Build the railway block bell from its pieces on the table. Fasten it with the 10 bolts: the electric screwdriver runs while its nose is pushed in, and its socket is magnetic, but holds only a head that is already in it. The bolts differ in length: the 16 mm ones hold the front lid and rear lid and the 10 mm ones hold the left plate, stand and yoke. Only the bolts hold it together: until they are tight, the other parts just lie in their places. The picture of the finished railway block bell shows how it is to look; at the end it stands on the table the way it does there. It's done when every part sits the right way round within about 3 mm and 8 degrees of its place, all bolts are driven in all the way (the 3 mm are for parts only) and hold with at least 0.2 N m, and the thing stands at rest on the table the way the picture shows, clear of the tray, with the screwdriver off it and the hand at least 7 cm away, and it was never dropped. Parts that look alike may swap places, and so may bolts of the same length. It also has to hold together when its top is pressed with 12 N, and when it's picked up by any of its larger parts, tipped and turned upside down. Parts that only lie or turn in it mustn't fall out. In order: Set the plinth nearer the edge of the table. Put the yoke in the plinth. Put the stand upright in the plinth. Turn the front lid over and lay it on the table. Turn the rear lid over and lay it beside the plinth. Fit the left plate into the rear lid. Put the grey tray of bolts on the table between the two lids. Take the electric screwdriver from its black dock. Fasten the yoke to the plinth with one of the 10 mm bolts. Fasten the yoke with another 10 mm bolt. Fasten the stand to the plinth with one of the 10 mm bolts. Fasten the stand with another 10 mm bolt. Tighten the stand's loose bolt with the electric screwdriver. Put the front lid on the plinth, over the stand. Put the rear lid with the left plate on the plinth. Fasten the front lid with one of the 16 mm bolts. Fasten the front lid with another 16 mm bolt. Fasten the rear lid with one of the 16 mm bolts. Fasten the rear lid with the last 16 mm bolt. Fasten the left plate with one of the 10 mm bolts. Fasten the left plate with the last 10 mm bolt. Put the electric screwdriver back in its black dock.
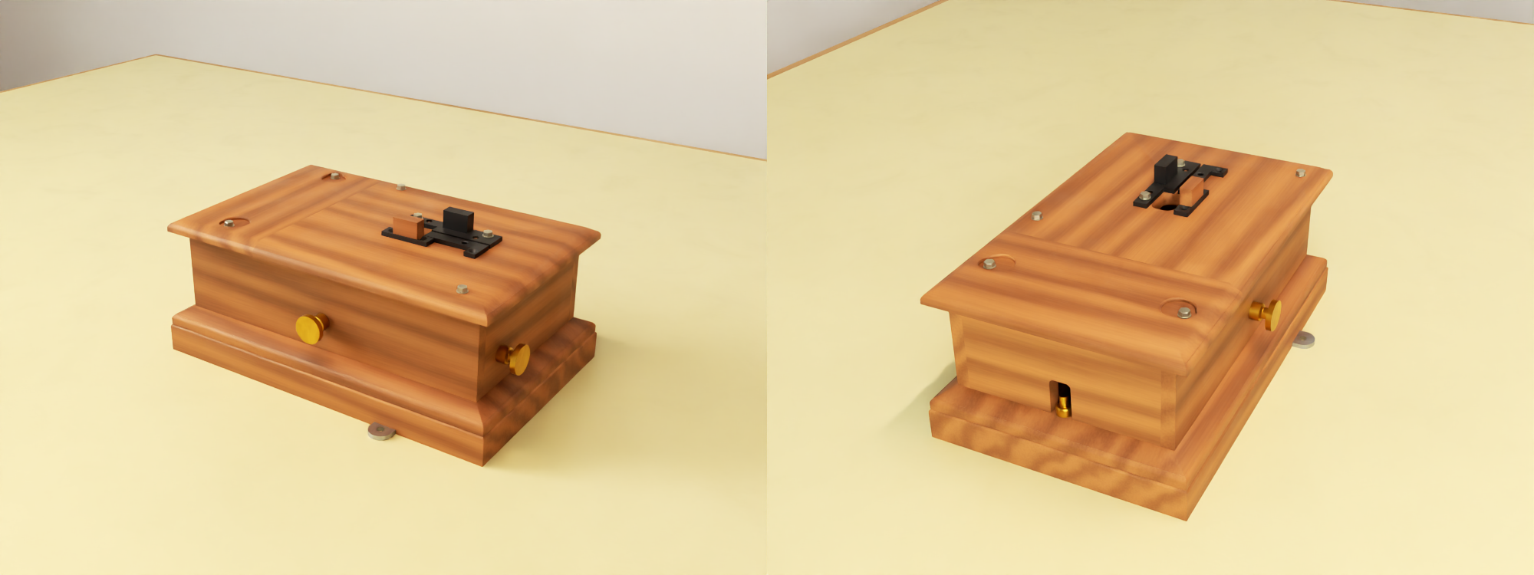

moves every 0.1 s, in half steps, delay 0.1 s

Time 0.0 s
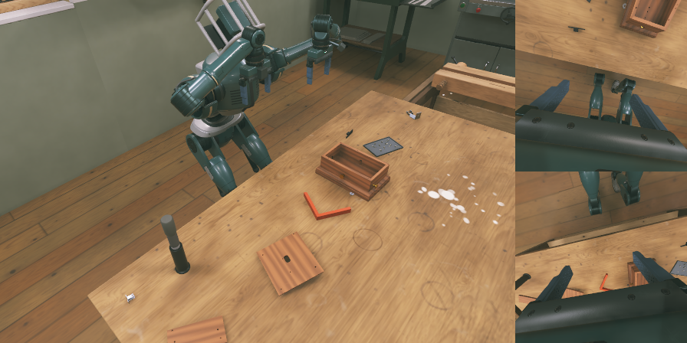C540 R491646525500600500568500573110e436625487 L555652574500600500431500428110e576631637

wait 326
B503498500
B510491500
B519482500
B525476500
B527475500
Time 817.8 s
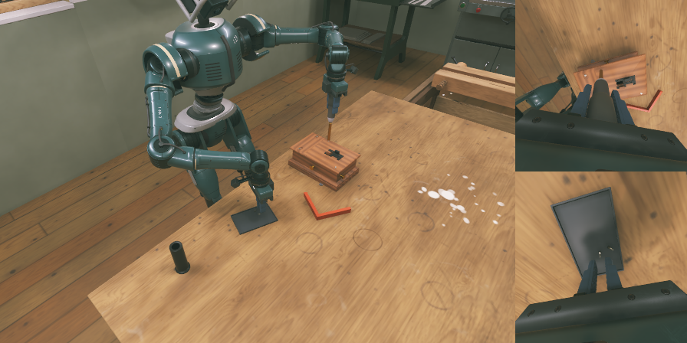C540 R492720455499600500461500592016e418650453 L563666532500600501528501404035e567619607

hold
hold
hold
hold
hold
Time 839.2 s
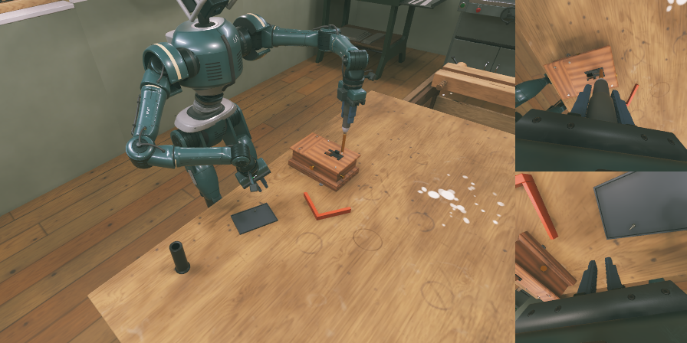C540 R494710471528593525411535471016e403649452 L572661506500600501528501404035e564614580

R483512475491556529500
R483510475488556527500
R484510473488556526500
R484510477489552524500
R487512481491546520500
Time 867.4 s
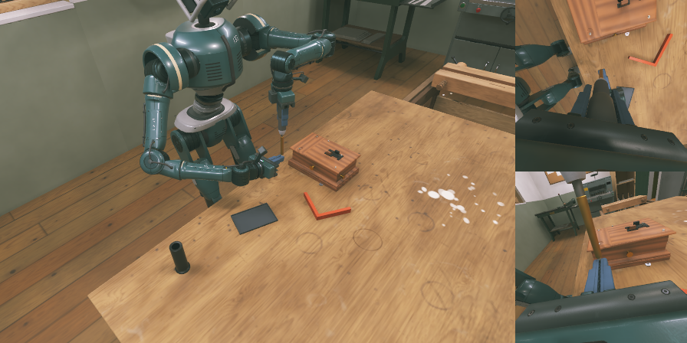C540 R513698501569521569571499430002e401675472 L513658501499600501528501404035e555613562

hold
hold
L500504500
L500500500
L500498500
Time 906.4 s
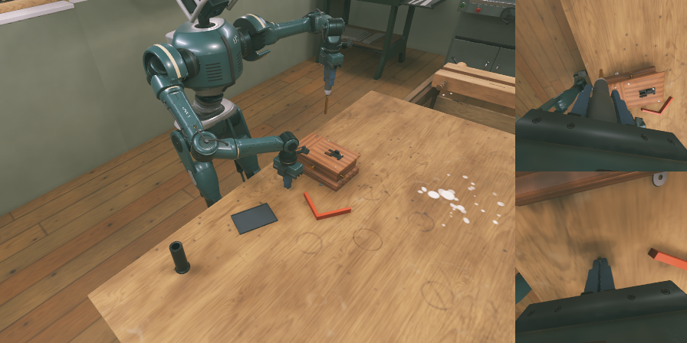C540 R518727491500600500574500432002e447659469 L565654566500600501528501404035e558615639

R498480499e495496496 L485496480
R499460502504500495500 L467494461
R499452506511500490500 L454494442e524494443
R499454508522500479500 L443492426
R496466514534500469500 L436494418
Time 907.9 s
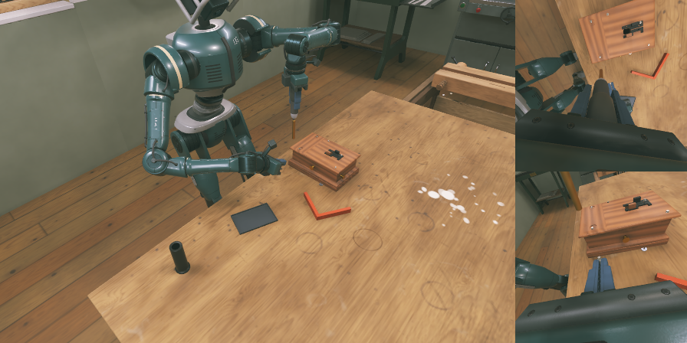C540 R514701500562544565572499431002e405671466 L523650514500600501528501404035e562608576

R494482508521500479500 L457500445
R498490505513500486500 L470506460
R499494502507500494500 L483512479
L495514491
hold
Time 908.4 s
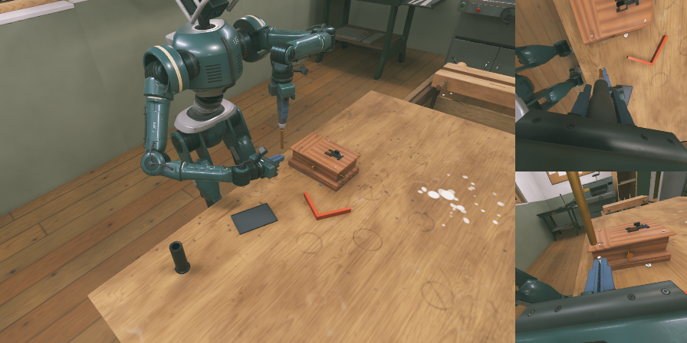C540 R513697501568521570572499430002e402677473 L513651501500600501528501404035e554608562

L500502500
hold
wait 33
L500502500
L500510500
L501516498
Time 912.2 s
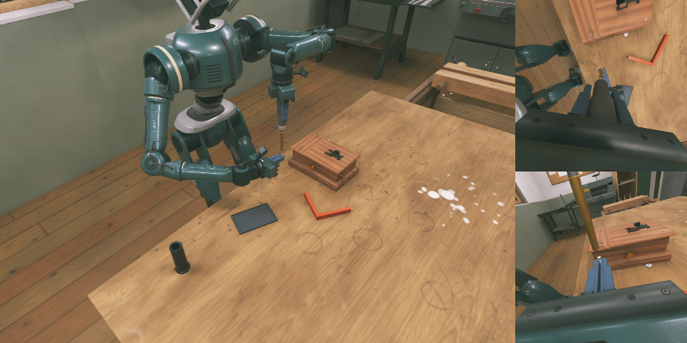C540 R513697501568521570572499431002e402677473 L513653500500600501528501404035e555609562

L501518498
L501514498
L498510499
L498508499
L500508500
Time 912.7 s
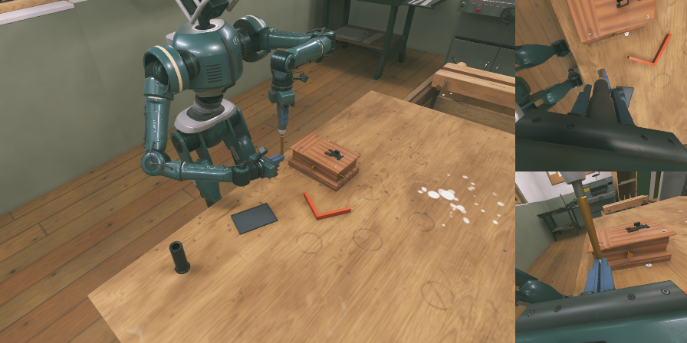C540 R513697501568521570572499430002e402677473 L513657500499600501528501404035e555611562

L500508500
R500496500501500498500 L500508500
L500508500
hold
hold
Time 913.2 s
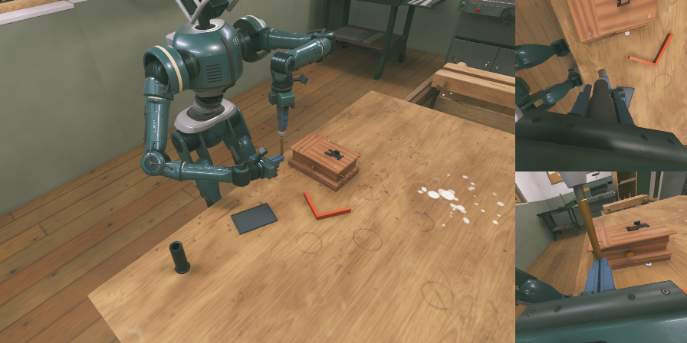C540 R513697501568521570572499430002e402677473 L513658500499600501528501404035e555612562

hold
L500502500
L500498500
L500496500
L500496500
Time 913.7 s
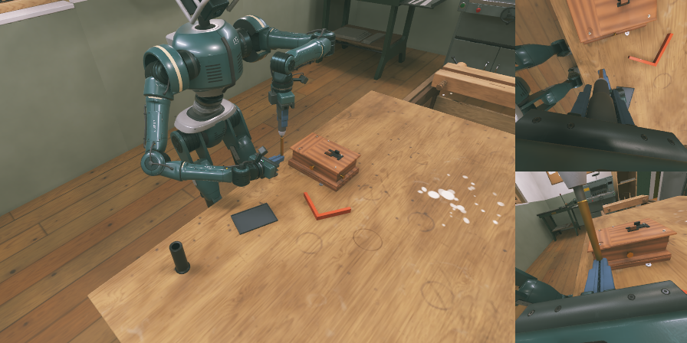C540 R513697501568521570572499431002e402677473 L513658500499600501528501404035e555611562

R499498502
hold
L500500500
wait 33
L500502500
L500504500
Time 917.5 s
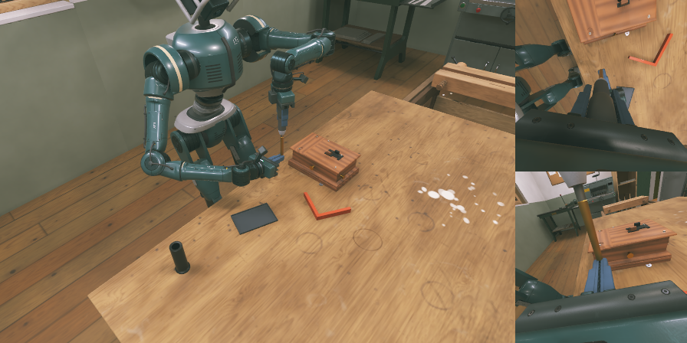C540 R513697501568521570572499430002e402677473 L513658500499600501528501404035e555611562

L500508500
L500510500
hold
hold
hold
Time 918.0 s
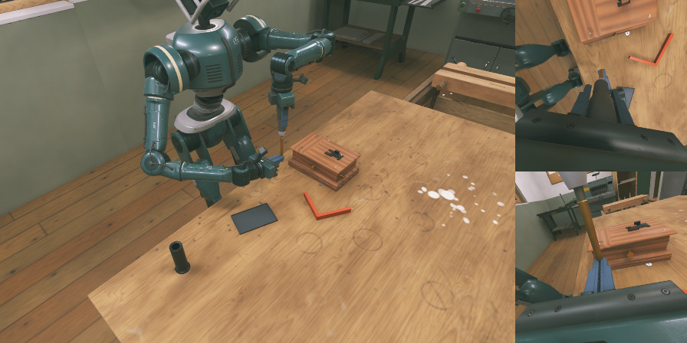C540 R513697501568521570572499430002e402677473 L513659500499600501528501404035e555612562

hold
hold
L500500500
L500498500
R500496500 L500496500
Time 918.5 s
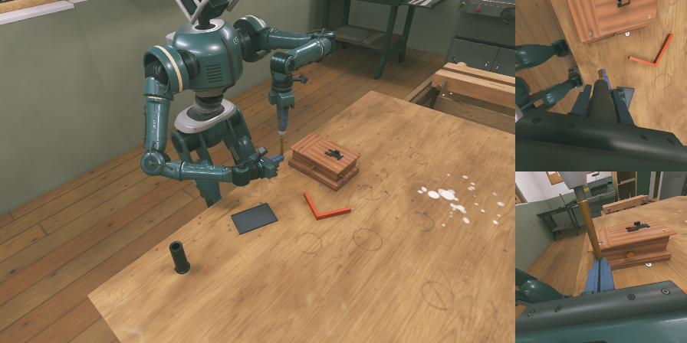C540 R513697501568521570572499430002e402677473 L513658500500600501528501404035e555612562

hold
L500500500
hold
L500500500
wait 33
L500500500500496500500
L500500500500490500500
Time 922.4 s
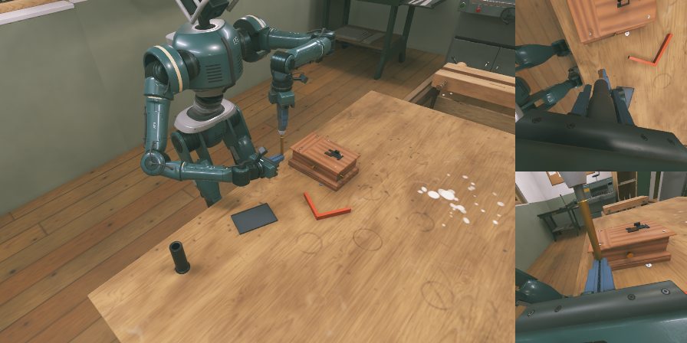C540 R513697501568521570572499430002e402677473 L513658500499600501528501404035e555611562

L500500500500484500500
L500500500498480499500
L500500500498482499500
L500500500500488500500
hold
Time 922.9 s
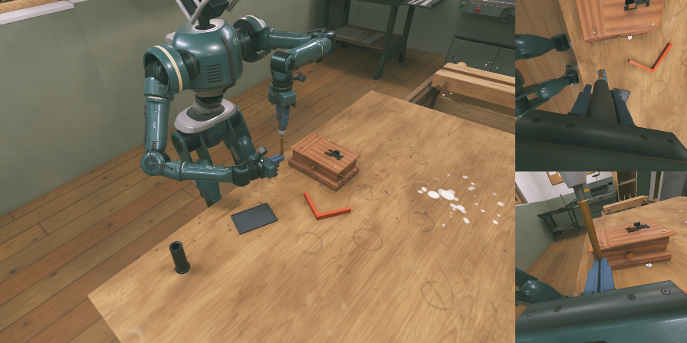C540 R513697501568521570572499431002e402677473 L513658500499600501541501409035e555611562

hold
hold
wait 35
R500500500500500500514
R500500500500500500506
hold
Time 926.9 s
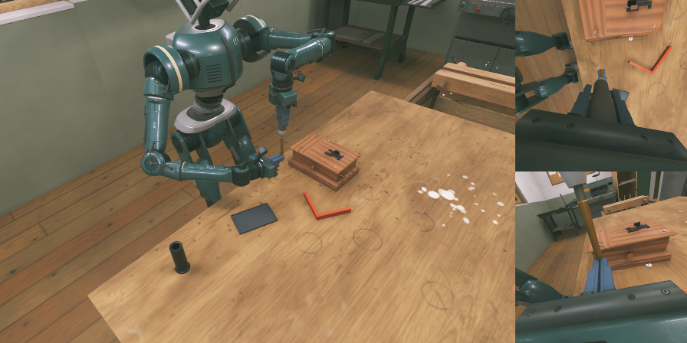C540 R513697501568521570572499431002e402677473 L513658500499600501543501410035e555611562

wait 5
L500498500
L500494500
L500492500
L500488500
L500488500
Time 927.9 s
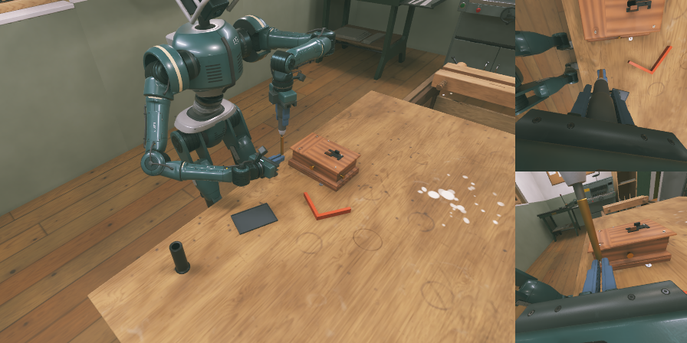C540 R513697501568521570572499431005e402677473 L513657500499600501543501410035e555611562

L500490500
L500492500
hold
hold
hold
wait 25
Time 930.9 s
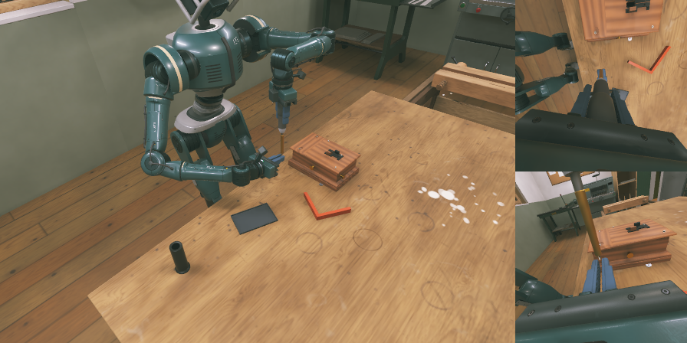C540 R513697501568521570572499431005e402677473 L513655500499600501543501410035e555610562

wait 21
R500500500500500500504
L500496500
L500492500
hold
hold
hold
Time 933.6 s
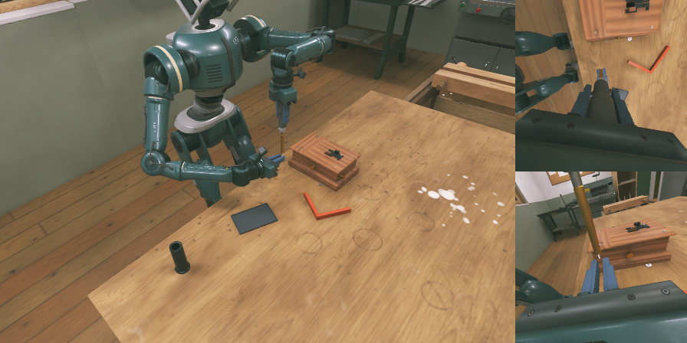C540 R513697501568521570572499431009e402677473 L513655500499600501543501410035e555610562

hold
R494496495 L504494506
R486494487 L510490511
R472492474497500503500 L527486519
R460490462492500507500 L542488523500502500500
R450488455484500515500 L564496524500504500500
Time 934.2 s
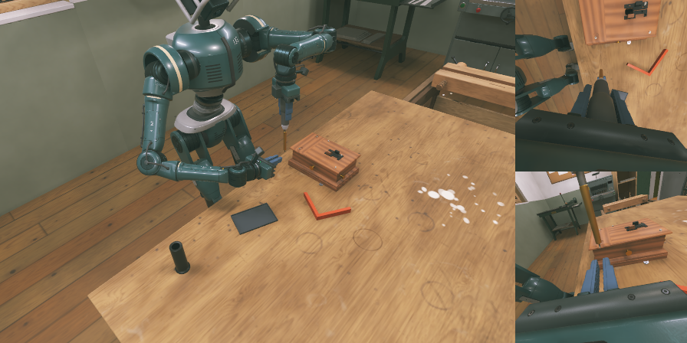C540 R509696497568523570572499431009e399675471 L517653503499600501543501410035e556609565

R444486453477500522500 L577504524500508500500
R436484447469500530500 L590510523500508500500
R424484439464500536500 L597510524500508500500
R414482433460498541500 L599510525500510500500
R410480428459498543500 L599510525500510500500
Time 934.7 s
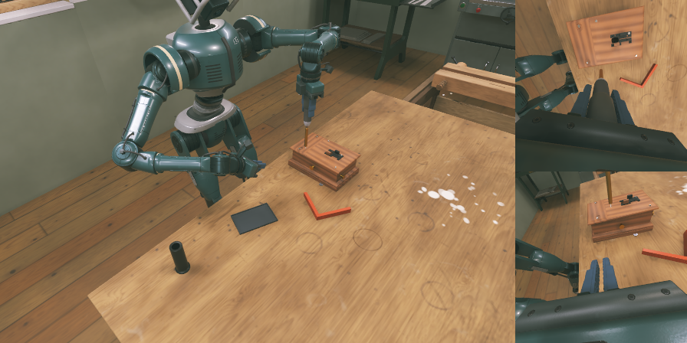C540 R489691480556561557572499431009e384654458 L542655510499600500535501406035e564612581

R410480428457500542500 L591508522499508497500
R410478426457500542500 L581508519499508497500
R410476426459500543500 L565510516500508500500
R410476426459500543500 L549516513
R416476433460498539500 L527518508500502500500
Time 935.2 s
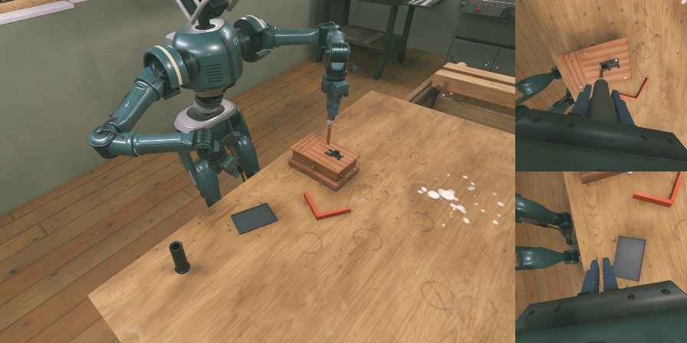C540 R468686463530591530572499430009e378639454 L561658515499600500529500404035e566614589

R425476442465498534500 L512516503
R439480450472500529500 L502508501
R450486460479500523500 L500502500
R464490473485500518500
R477494483491498511500
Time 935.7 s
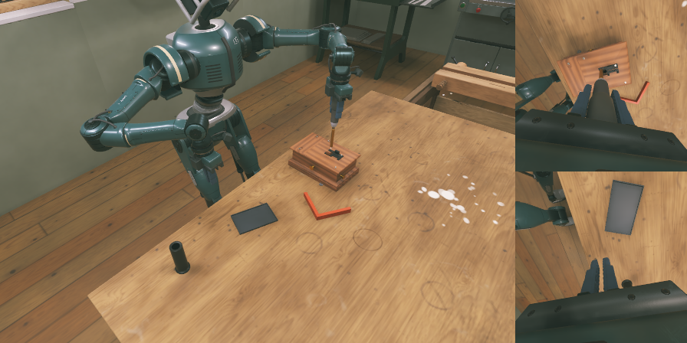C540 R451680449504600503572499431009e375632454 L563661515499600500528500404035e566615590

R488496492
R496498498497500501500
R500500500
hold
hold
hold
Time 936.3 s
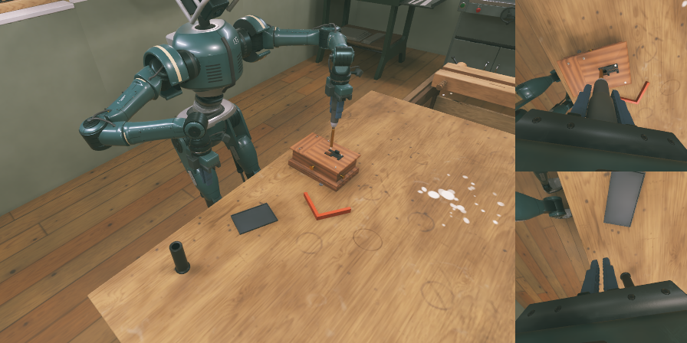C540 R449680448501600500572499431009e374631454 L563661515499600500528500404035e566615590

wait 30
L499504502
L499508502
L499510502
L499508502
L499506502
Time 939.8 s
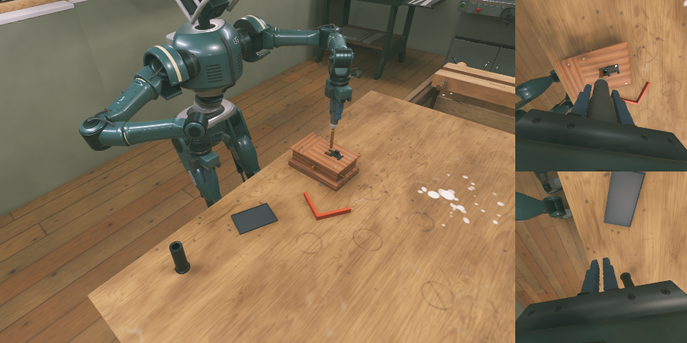C540 R449680448501600500572499431009e374631454 L563663516499600500528500404035e566616591

L499504502
hold
hold
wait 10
L500504500
L500512500
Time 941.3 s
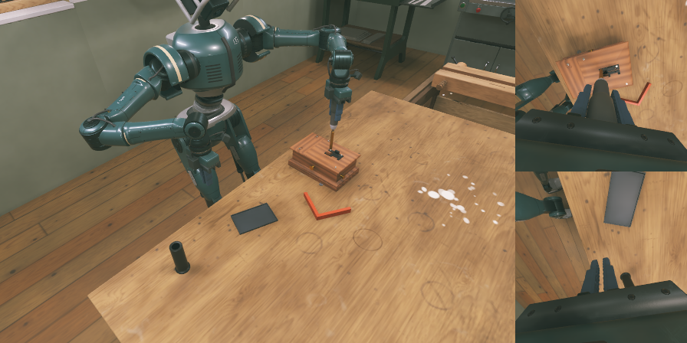C540 R449680448501600500572499431009e374631454 L563664516499600500528500404035e566617591

L500520500
L500522500
hold
L500512500
hold
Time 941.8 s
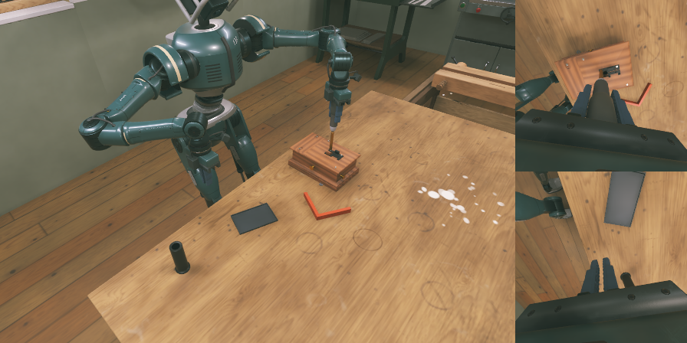C540 R449680448501600500572499431009e374631454 L563666516500600500528500404035e566618591

L500514500
hold
hold
hold
hold
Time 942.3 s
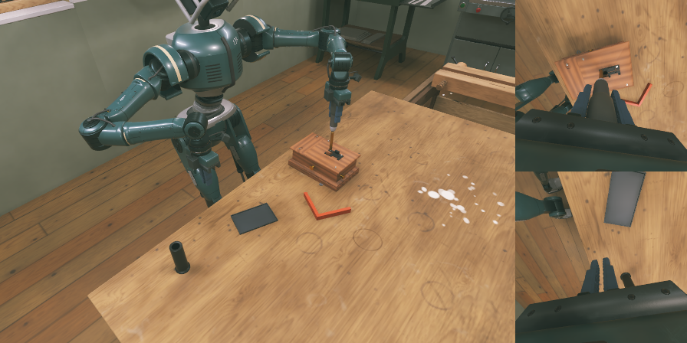C540 R449680448501600500572499431009e374631454 L563666516500600500528500404035e566618591

hold
hold
hold
hold
L500514500
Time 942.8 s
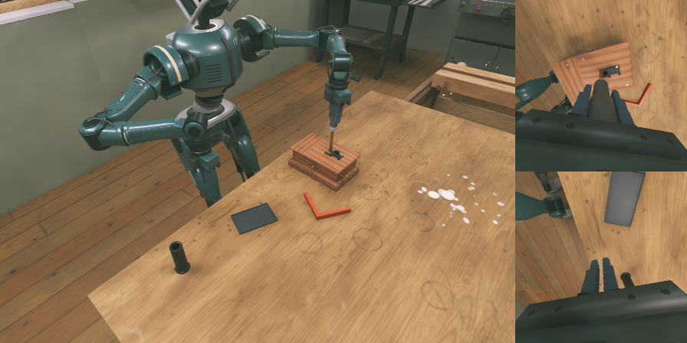C540 R449680448501600500572499431009e374631454 L563666516500600500528500404035e566618591

hold
hold
hold
hold
hold
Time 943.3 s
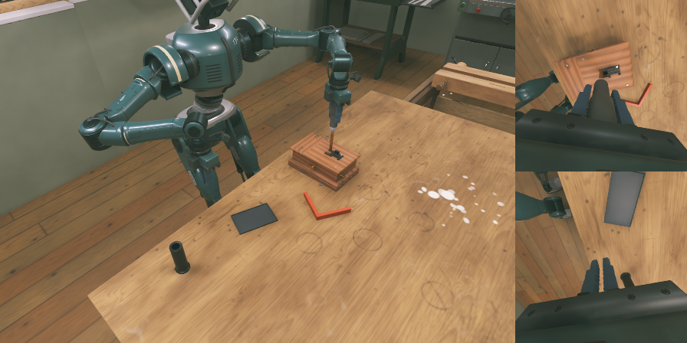C540 R449680448501600500572499431009e374631454 L563666516500600500528500404035e566618591

hold
L500514500
hold
hold
hold
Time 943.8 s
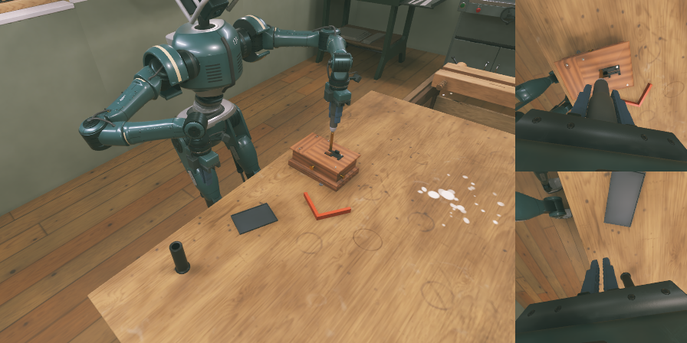C540 R449680448501600500572499431009e374631454 L563667516500600500528500404035e566618591

hold
hold
L500514500
hold
hold
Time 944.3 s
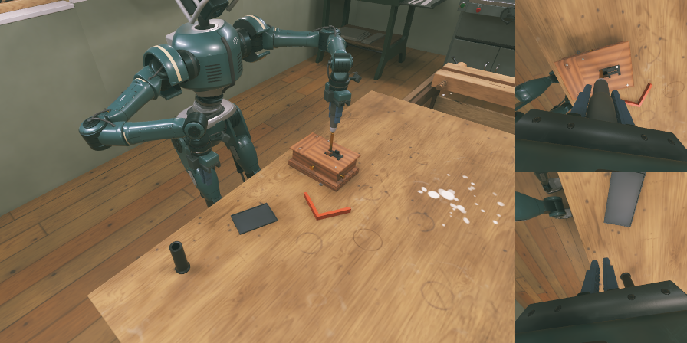C540 R449680448501600500572499431009e374631454 L563667516500600500528500404035e566618591

hold
hold
L500514500
hold
hold
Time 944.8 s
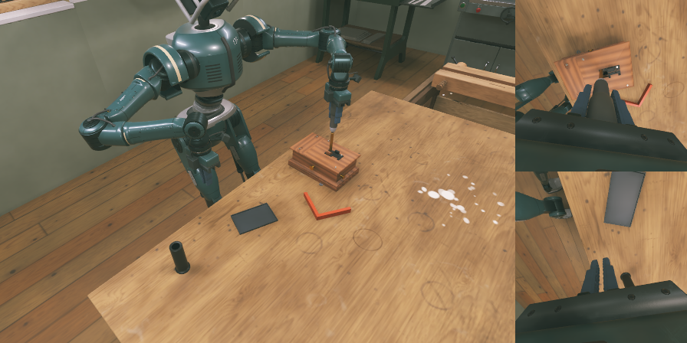C540 R449680448501600500572499431009e374631454 L563667516499600500529500404035e566618591

hold
hold
hold
hold
hold
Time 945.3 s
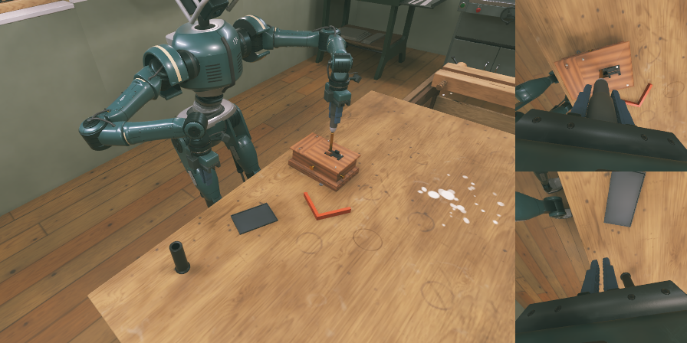C540 R449680448501600500572499431009e374631454 L563667516500600500529500404035e566618591

hold
hold
hold
hold
hold
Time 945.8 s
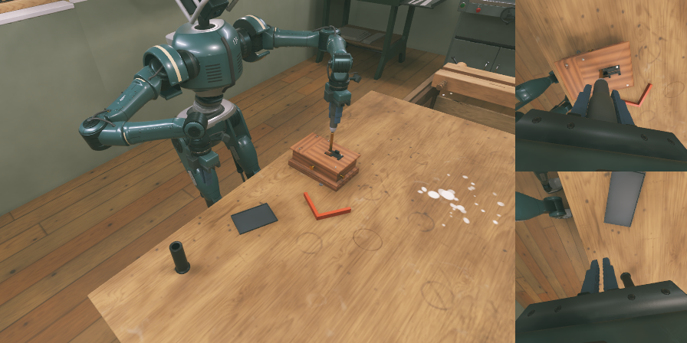C540 R449680448501600500572499431009e374631454 L563667516500600500529500404035e566618591

hold
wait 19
L500506500
L500496500
L500476500
L500456500
